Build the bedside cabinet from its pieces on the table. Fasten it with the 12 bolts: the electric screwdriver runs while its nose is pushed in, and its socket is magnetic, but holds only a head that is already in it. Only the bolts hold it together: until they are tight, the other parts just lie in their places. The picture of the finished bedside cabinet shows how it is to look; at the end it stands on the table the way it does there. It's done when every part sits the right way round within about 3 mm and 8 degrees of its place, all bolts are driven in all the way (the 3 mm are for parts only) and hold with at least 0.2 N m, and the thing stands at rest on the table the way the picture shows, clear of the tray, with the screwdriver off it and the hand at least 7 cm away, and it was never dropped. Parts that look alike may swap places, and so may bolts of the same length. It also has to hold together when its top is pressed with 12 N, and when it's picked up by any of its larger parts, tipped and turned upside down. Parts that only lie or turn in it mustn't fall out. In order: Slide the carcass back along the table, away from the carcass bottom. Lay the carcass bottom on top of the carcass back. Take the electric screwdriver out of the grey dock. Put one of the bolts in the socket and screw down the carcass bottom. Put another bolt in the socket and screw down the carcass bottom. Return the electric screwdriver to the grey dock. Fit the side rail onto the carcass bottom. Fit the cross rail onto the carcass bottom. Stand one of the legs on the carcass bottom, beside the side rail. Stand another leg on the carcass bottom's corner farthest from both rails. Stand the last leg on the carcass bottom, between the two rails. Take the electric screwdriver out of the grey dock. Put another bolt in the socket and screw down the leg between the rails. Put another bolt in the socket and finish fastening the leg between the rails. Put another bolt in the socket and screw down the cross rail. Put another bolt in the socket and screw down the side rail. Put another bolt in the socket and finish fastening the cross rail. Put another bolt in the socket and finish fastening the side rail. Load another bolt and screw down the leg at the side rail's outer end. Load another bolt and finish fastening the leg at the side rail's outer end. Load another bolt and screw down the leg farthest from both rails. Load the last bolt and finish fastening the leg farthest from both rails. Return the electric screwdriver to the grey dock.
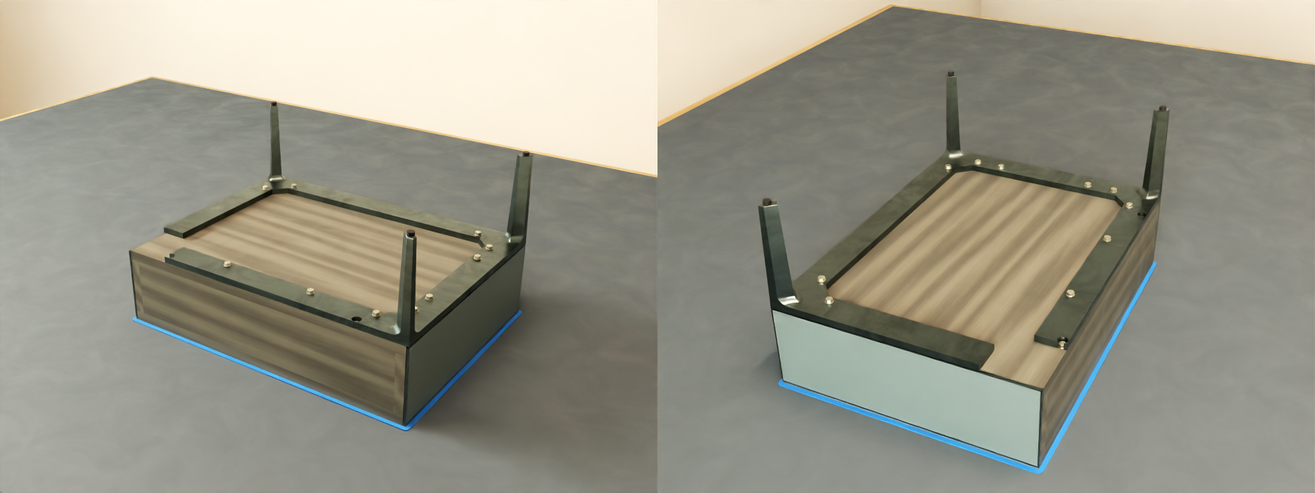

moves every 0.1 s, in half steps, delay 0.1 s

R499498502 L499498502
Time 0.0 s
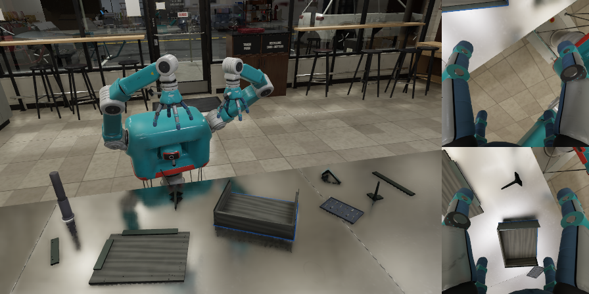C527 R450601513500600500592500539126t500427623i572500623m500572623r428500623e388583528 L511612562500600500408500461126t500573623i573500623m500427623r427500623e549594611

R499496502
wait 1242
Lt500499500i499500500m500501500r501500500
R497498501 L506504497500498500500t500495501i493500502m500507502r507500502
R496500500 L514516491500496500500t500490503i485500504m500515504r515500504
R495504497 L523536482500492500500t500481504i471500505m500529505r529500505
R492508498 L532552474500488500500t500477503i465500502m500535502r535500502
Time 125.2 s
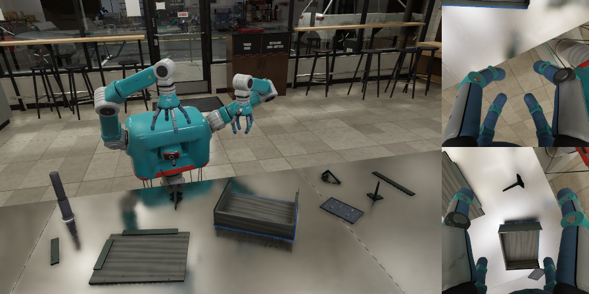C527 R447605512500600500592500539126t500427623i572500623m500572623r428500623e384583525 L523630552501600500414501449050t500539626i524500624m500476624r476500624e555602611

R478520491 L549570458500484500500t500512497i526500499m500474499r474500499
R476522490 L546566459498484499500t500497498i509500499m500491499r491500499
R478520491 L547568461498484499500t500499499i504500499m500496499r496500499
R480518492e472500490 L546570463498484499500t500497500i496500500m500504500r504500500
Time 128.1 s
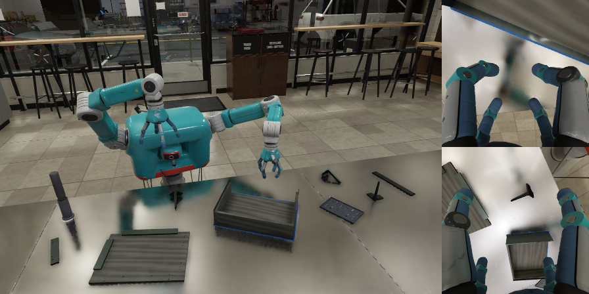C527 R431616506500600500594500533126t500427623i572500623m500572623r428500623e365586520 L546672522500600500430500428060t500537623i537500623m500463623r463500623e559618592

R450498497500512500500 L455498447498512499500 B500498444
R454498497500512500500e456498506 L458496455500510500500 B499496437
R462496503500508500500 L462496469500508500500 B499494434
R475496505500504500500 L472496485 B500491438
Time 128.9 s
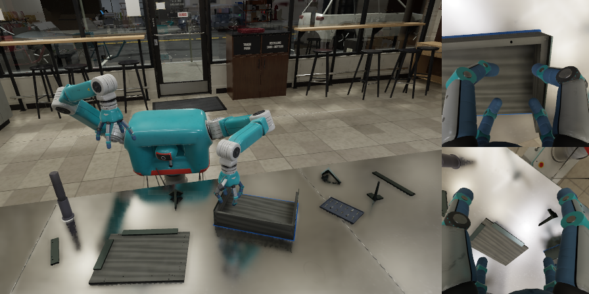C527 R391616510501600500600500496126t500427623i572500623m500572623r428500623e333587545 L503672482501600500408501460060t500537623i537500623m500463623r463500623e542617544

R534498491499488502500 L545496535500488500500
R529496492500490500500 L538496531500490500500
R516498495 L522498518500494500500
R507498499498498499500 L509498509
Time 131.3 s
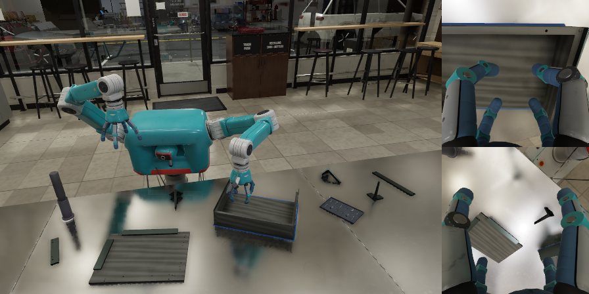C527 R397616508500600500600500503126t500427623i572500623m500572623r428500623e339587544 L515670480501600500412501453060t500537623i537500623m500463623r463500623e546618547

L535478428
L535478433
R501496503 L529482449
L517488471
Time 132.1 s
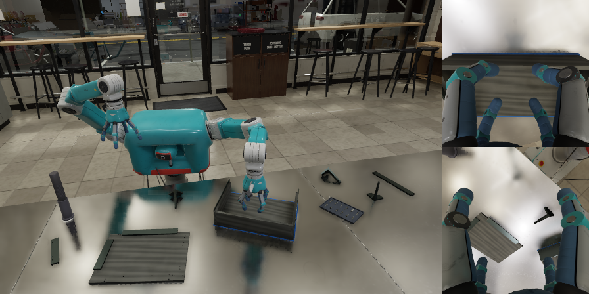C527 R397616508500600500600500503126t500427623i572500623m500572623r428500623e339587544 L525665462501600500412501453060t500537623i537500623m500463623r463500623e531622533

hold
L499496502
hold
hold
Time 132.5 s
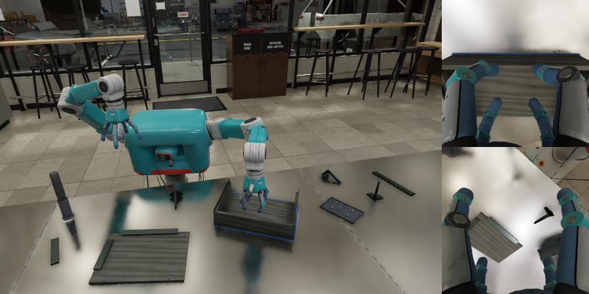C527 R397616508500600500600500503126t500427623i572500623m500572623r428500623e339587544 L525665462501600500412501453060t500537623i537500623m500463623r463500623e531621533

hold
hold
hold
hold
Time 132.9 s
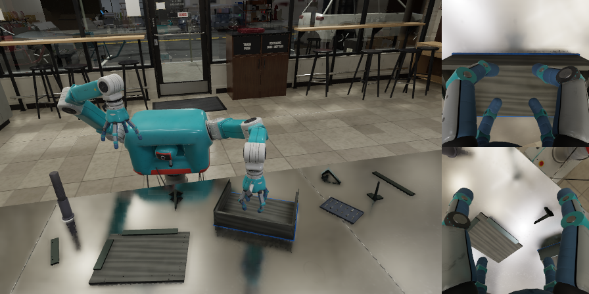C527 R397616508500600500600500503126t500427623i572500623m500572623r428500623e339587544 L525665462501600500412501453060t500537623i537500623m500463623r463500623e531621533

hold
hold
hold
hold
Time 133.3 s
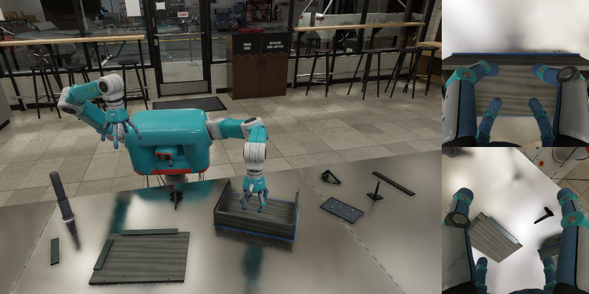C527 R397616508500600500600500503126t500427623i572500623m500572623r428500623e339587544 L525665462501600500412501453060t500537623i537500623m500463623r463500623e531621533

hold
hold
hold
hold
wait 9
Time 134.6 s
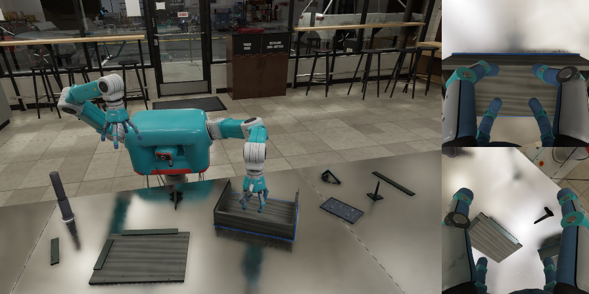C527 R397616508500600500600500503126t500427623i572500623m500572623r428500623e339587544 L525665462501600500412501453060t500537623i537500623m500463623r463500623e531621533

hold
hold
hold
hold
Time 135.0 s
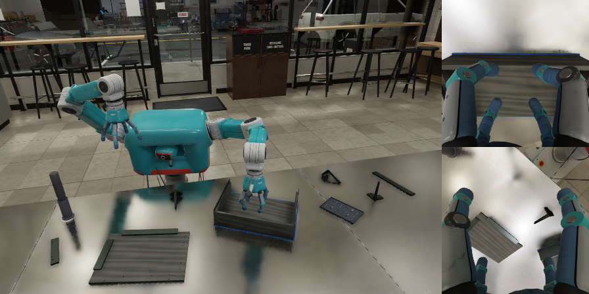C527 R397616508500600500600500503126t500427623i572500623m500572623r428500623e339587544 L525665462501600500412501453060t500537623i537500623m500463623r463500623e531621533

hold
L499498502
L500506500
L503520499499500502500
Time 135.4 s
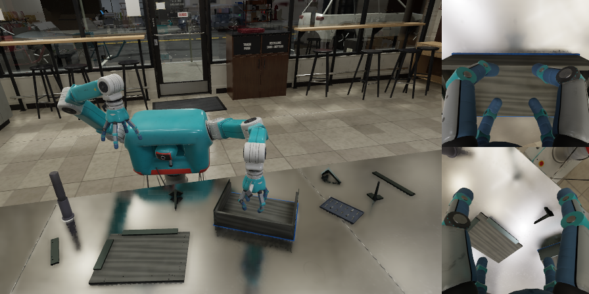C527 R397616508500600500600500503126t500427623i572500623m500572623r428500623e339587544 L525665462501600500412501453060t500537623i537500623m500463623r463500623e531621533

L504540500
L504554502
L501562503
L499562502
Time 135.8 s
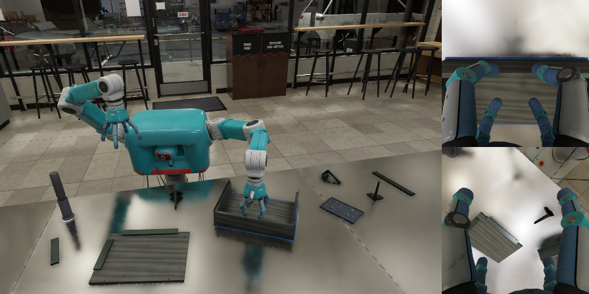C527 R397616508500600500600500503126t500427623i572500623m500572623r428500623e339587544 L525675462500600500412500453060t500537623i537500623m500463623r463500623e535627534

L500552500
L500538500
L499526502
L499516502
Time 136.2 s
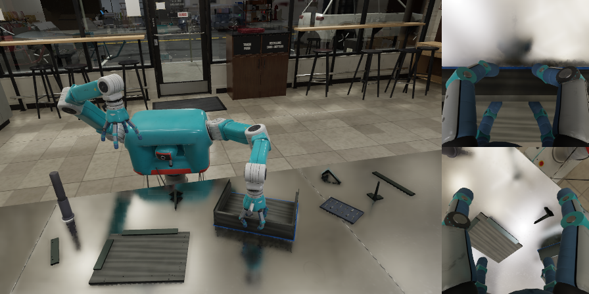C527 R397616508500600500600500503126t500427623i572500623m500572623r428500623e339587544 L525686462500600500412500453060t500537623i537500623m500463623r463500623e536631533

hold
L500498500
Lt500495500i495500500m500505500r505500500
hold
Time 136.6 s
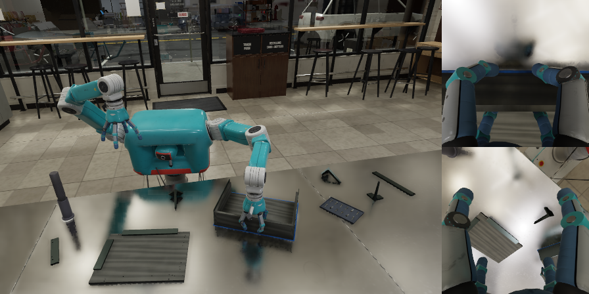C527 R397616508500600500600500503126t500427623i572500623m500572623r428500623e339587544 L525688462500600500412500453060t500537623i537500623m500463623r464500623e536631533

Lt500495500m500505500r505500500
Lt500495500i495500500m500505500r505500500
Lt500495500i495500500m500505500r505500500
Lt500495500i495500500m500505500r505500500
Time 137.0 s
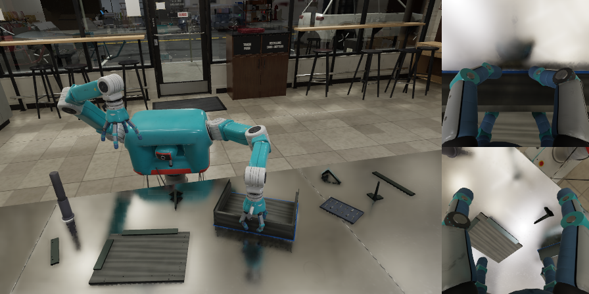C527 R397616508500600500600500503126t500427623i572500623m500572623r428500623e339587544 L525688462500600500412500453047t500530623i531500623m500469623r469500623e536631533

Lt500495500i495500500m500505500r505500500
Lt500495500i495500500m500505500r505500500
Lt500495500i495500500m500505500r505500500
Lt500495500i495500500m500505500r505500500
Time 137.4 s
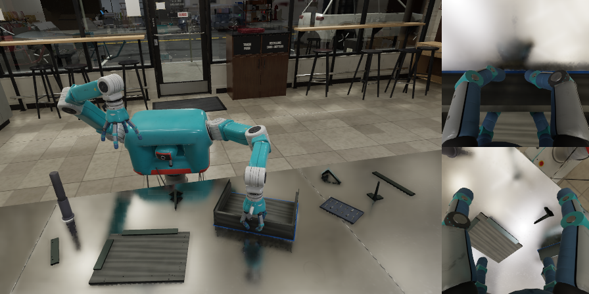C527 R397616508500600500600500503126t500427623i572500623m500572623r428500623e339587544 L525688462500600500412500453036t500524623i525500623m500475623r475500623e536631533

Lt500495500i495500500m500505500r505500500
Lt500495500i495500500m500505500r505500500
Lt500495500i495500500m500505500r505500500
Lt500495500i495500500m500505500r505500500
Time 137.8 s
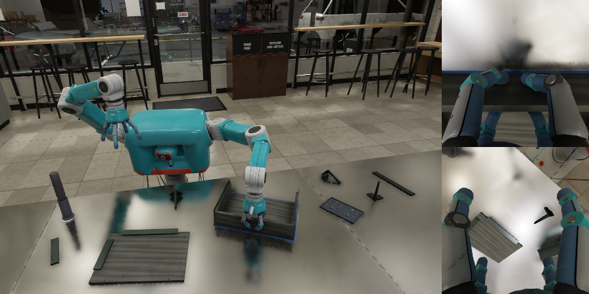C527 R397616508500600500600500503126t500427623i572500623m500572623r428500623e339587544 L525688462500600500412500453024t500518623i520500623m500480623r481500623e536631533

Lt500495500i495500500m500505500r505500500
Lt500495500i495500500m500505500r505500500
Lt500500499i495500500m500505500r505500500
Li494500500m500501500r501500500
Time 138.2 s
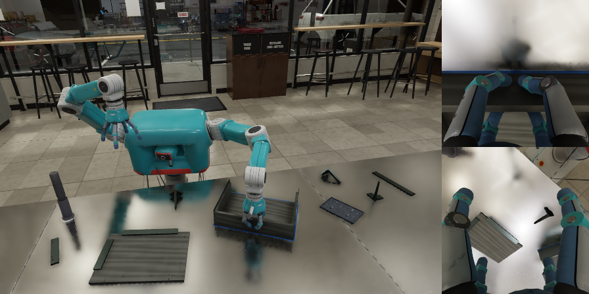C527 R397616508500600500600500503126t500427623i572500623m500572623r428500623e339587544 L525688462500600500412500453015t500514624i515500624m500485624r485500624e536631533

Lt500492496i491500495m500510495r510500495
Lt500481490i477500485m500523485r523500485
Lt500474483i467500472m500534473r534500473
Lt500474482i466500471m500534471r535500471
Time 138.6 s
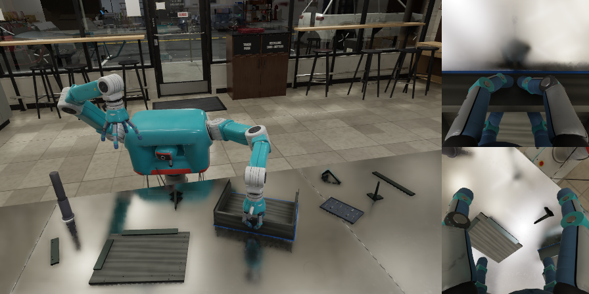C527 R397616508500600500600500503126t500427623i572500623m500572623r428500623e339587544 L525688461500600500412500453010t500511622i512500623m500488623r488500623e536632533

Lr534500471
Lt500476483
hold
hold
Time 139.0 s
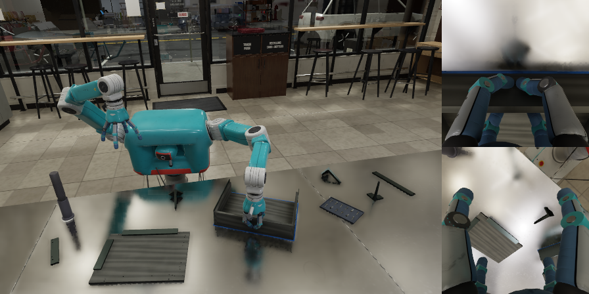C527 R397616508500600500600500503126t500427623i572500623m500572623r428500623e339587544 L525688461500600500412500453010t500511622i512500622m500488622r488500622e536632533

hold
hold
hold
hold
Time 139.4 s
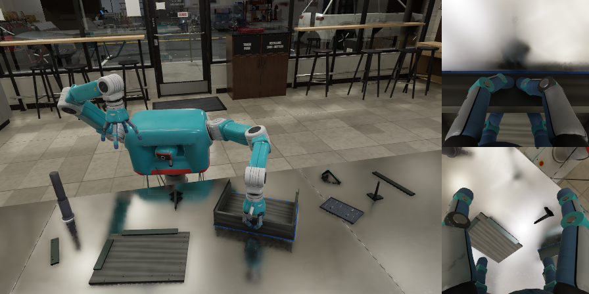C527 R397616508500600500600500503126t500427623i572500623m500572623r428500623e339587544 L525688461500600500412500453010t500511622i512500622m500488622r488500622e536632533

hold
hold
hold
L500496504
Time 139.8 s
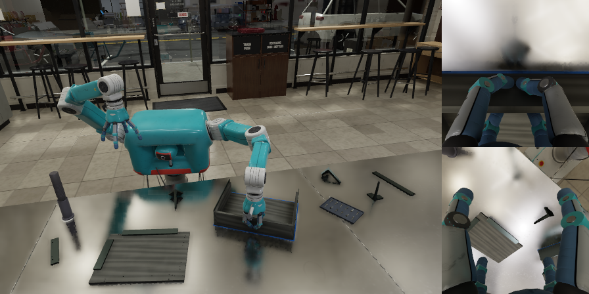C527 R397616508500600500600500503126t500427623i572500623m500572623r428500623e339587544 L525688461500600500412500453010t500511622i512500622m500488622r488500622e536632533

L501496507e504490505
Re500500500 L503496511
L509498518
L512498529501498498500
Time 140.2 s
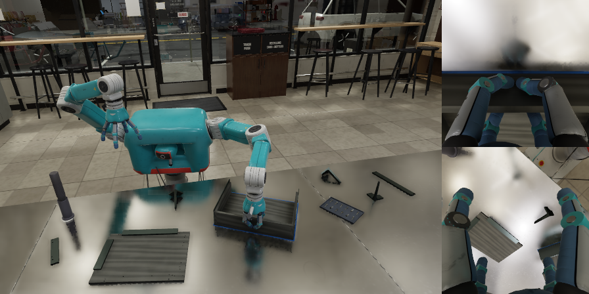C527 R397617508500600500600500503126t500427623i572500623m500572623r428500623e339587544 L525688462500600499412499453010t500511622i512500622m500488622r488500622e537631534

L519496541503496499500t500475481e533484528
L526496554504494500500t500475482
L538496561504490497500
L547496561504488497500
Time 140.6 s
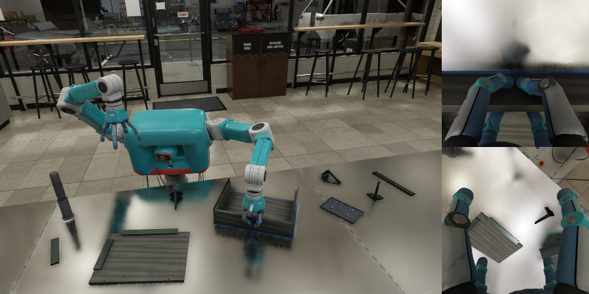C527 R397616508500600500600500502126t500427623i572500623m500572623r428500623e339587544 L526688466499600498412498452009t500511622i512500623m500489622r488500622e543628540

R503496506 L547496561504488497500
L545496564505486496500
L549496566506484497500
L551498567505482498500
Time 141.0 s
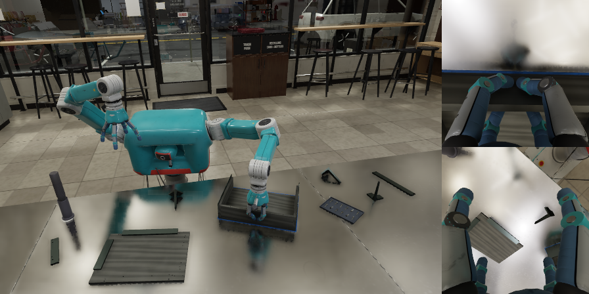C527 R397617508500600500600500502126t500427623i572500623m500572623r428500623e339587544 L531688475499600497415498447009t500511622i512500623m500489622r488500622e551627548

L548498568504482497500
R503494508 L545496566505482496500
L540496561506484497500
L538496553505484498500
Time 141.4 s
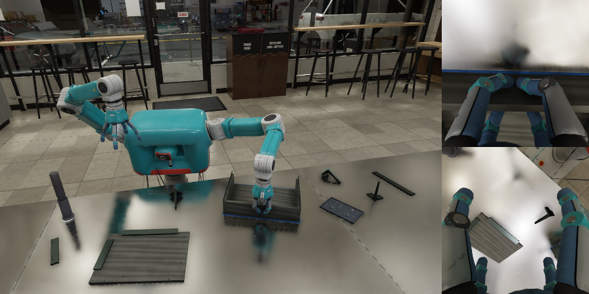C527 R397617508500600500600500502126t500427623i572500623m500572623r428500623e339587544 L537688484499600497420498441009t500511622i512500623m500489622r488500622e557625556

L532496546505486498500
L528496542
L523496534505492496500
L521494529505492496500
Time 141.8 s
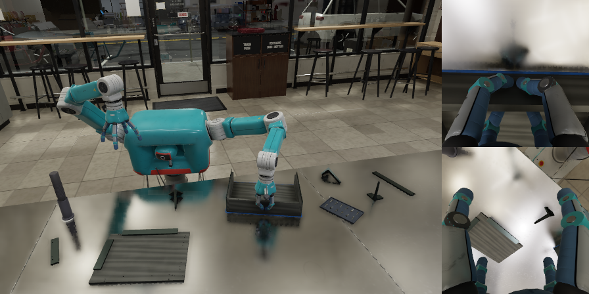C527 R397616508500600500600500503126t500427623i572500623m500572623r428500623e339587544 L539688489499600497423497437009t500511622i512500623m500489622r488500622e560625560

R501496507
L518496523505494498500
hold
R501494507
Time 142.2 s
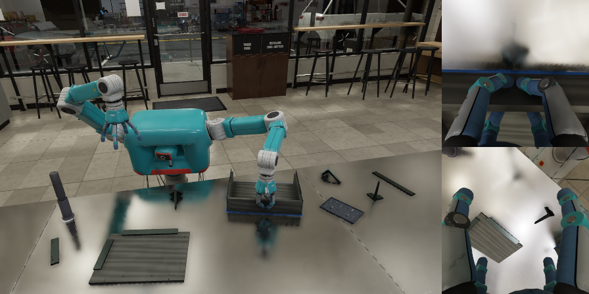C527 R397617508500600500600500503126t500427623i572500623m500572623r428500623e339587544 L540688489499600497424498435009t500511622i512500623m500489622r488500622e560625561

hold
hold
hold
hold
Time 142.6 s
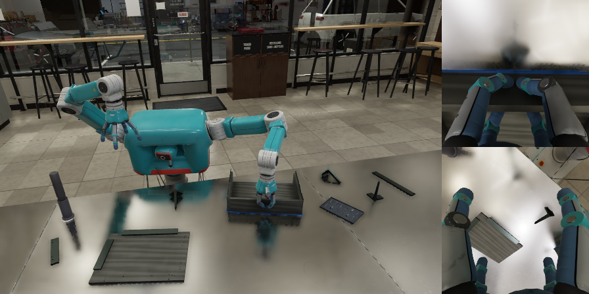C527 R397616508500600500600500503126t500427623i572500623m500572623r428500623e339587544 L540688489499600497424498435009t500511622i512500623m500489622r488500622e560625561

L507498513503498499500
L499496502500500500500t500478485i470500476m500529477r530500477
L496494498499502502500t500490495i486500492m500514492r514500492
Lt500501500i501500500m500499500r499500500
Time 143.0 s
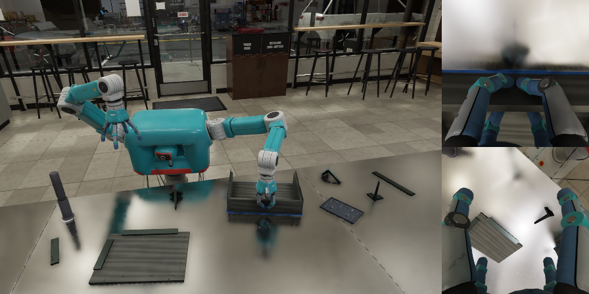C527 R397616508500600500600500503126t500427623i572500623m500572623r428500623e339587544 L540688489499600498424498435009t500511622i512500623m500489622r488500622e559625560

Lt500502500i502500500m500498500r498500500
L496492498498500499500t500503500i503500500m500498500r497500500
Lt500504499i504500499m500497499r497500499
Lt500511500i511500500m500490500r490500500
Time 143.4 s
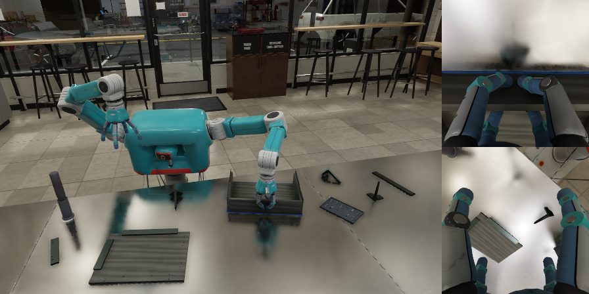C527 R397616508500600500600500503126t500427623i572500623m500572623r428500623e339587544 L540687489499600497424497436016t500514623i515500623m500485623r484500623e559625560

Lt500518500i518500500m500480499r480500499
Lt500519501i519500501m500474499r474500499
Li514500500m500484500r484500500
Lm500494500r494500500
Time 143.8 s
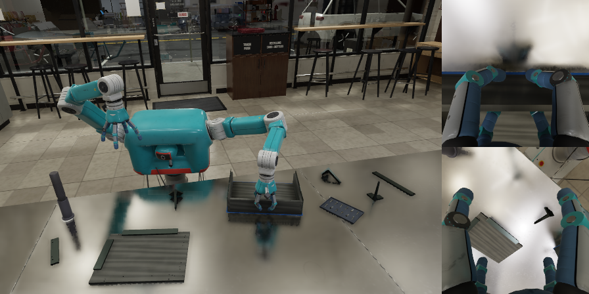C527 R397616508500600500600500503126t500427623i572500623m500572623r428500623e339587544 L540687489499600497423497436054t500533623i531500623m500465623r465500623e559625560

hold
L501496503
L504472509503498499500
L508442515
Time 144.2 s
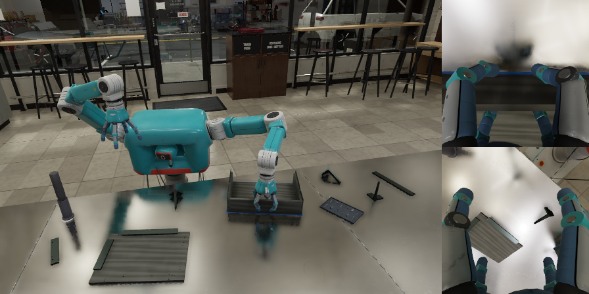C527 R397616508500600500600500503126t500427623i572500623m500572623r428500623e339587544 L540687489499600497424497436060t500536623i536500623m500463623r462500623e559625560

L507424508e495474509
L501422498
L497428492
L497436494497502501500
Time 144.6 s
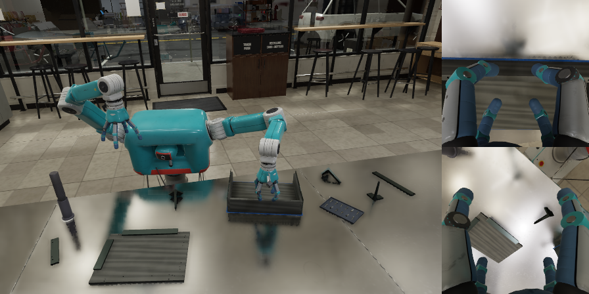C527 R397616508500600500600500503126t500427623i572500623m500572623r428500623e339587544 L541671490499600498424498435060t500536623i537500623m500463623r463500623e558620561

L496450498
L496466500
L496482498
hold
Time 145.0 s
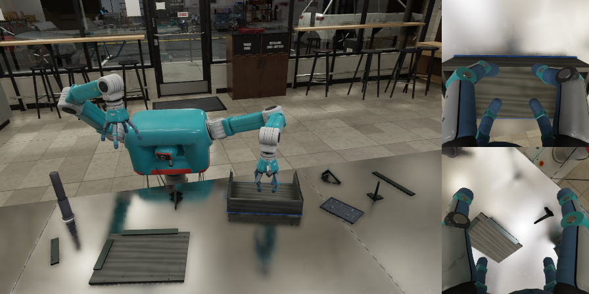C527 R397616508500600500600500503126t500427623i572500623m500572623r428500623e339587544 L540663489499600497424497436060t500536623i537500623m500463623r463500623e557618560

hold
hold
hold
L501498503
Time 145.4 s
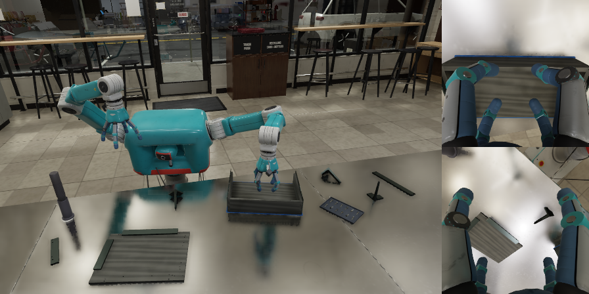C527 R397616508500600500600500503126t500427623i572500623m500572623r428500623e339587544 L540662488499600497424497436060t500536623i537500623m500463623r463500623e557618560

hold
hold
hold
hold
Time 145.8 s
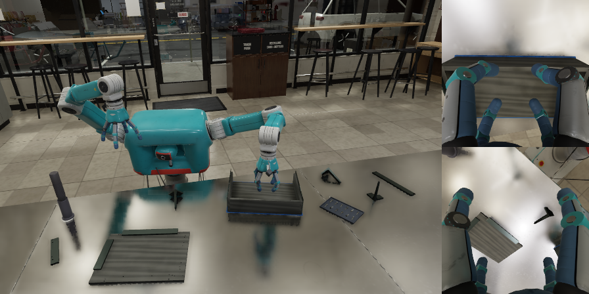C527 R397616508500600500600500503126t500427623i572500623m500572623r428500623e339587544 L540662489499600497424497436060t500536623i537500623m500463623r463500623e557618560

hold
hold
hold
hold
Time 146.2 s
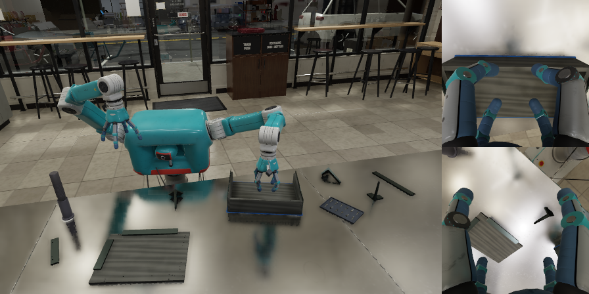C527 R397616508500600500600500503126t500427623i572500623m500572623r428500623e339587544 L540662489499600497424497436060t500536623i537500623m500463623r463500623e557618560

hold
hold
hold
hold
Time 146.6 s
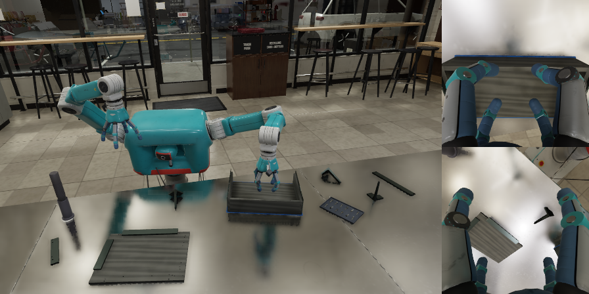C527 R397616508500600500600500503126t500427623i572500623m500572623r428500623e339587544 L540662489499600497424497436060t500536623i537500623m500463623r463500623e557618560

hold
hold
hold
hold
hold
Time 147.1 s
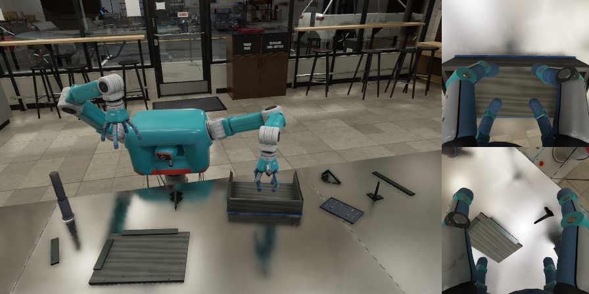C527 R397616508500600500600500503126t500427623i572500623m500572623r428500623e339587544 L540662489499600497424497436060t500536623i537500623m500463623r463500623e557618560

hold
hold
hold
hold
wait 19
